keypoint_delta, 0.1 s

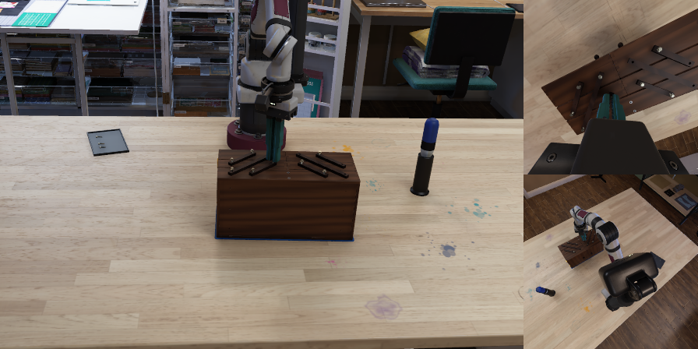R 53 630 1250, 0 100 0, 88 0 -48, 4. Camera 808, 2 48 88, 100 -4 0

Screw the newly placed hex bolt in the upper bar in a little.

R500501499505501498496501502
